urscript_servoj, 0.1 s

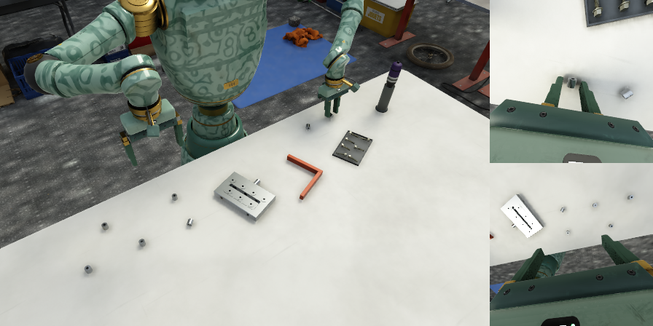R joints 77 71 -58 111 137 -132 86, 424 -379 290, 0 0 -100, 0 -100 0, 110. L joints 51 73 -86 122 67 -71 80, 337 335 25, 14 1 -99, 1 -100 -1, 32. Torso joints 335. Base. Camera 1048 -539 911, -56 37 -74, 55 83 0
servoj([1.3408, 1.2387, -1.0056, 1.9390, 2.3911, -2.3071, 1.5093]) # right
rq_move(0) # right
servoj([0.8884, 1.2730, -1.4962, 2.1279, 1.1682, -1.2460, 1.4024]) # left
rq_move(180) # left
set_torso([0.335])
set_base([0.000, 0.000, 0.0000])

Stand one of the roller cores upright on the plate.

servoj([1.3405, 1.2392, -1.0050, 1.9396, 2.3912, -2.3063, 1.5089]) # right
servoj([0.9550, 1.2124, -1.4923, 2.0330, 1.4361, -1.3798, 1.3288]) # left
